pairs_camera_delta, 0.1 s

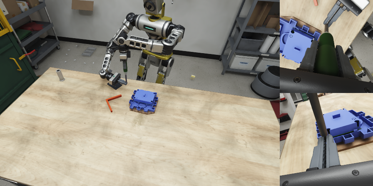R -116 -79 1330, 91 38 -19, -41 65 -65, 3. L -108 -200 1205, 1 71 70, 2 -70 71, 30. Base. Camera 983, 0 -71 -71

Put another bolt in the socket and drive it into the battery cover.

R: position x=+0 y=+0 z=+0 grip=-3 | L: position x=+0 y=-1 z=+1 rotation rx=+0.0 ry=+2.7 rz=+3.0 grip=-30 | base forward=+0 left=+0 turn_left=+0.0
